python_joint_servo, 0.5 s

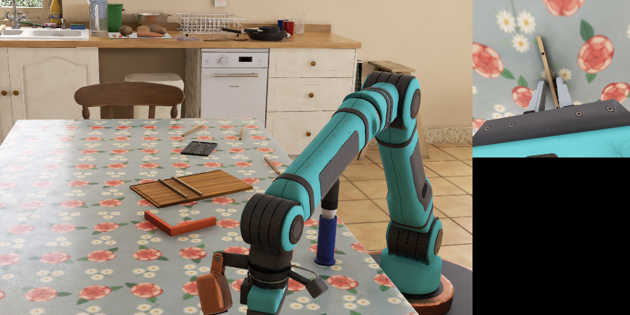R joints -16 33 72 0 74 73, 937 245 775, 0 0 -100, 85 53 0, 22. Base. Camera 1615 878 1395, -65 -70 -30, -74 68 3
arm.servo_j([-0.273, 0.584, 1.262, 0.000, 1.288, 1.281])
arm.gripper.move(0.022)
base.move(0.000, 0.000, 0.000)

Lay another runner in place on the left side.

arm.servo_j([-0.271, 0.579, 1.242, -0.001, 1.314, 1.280])
arm.gripper.move(0.006)
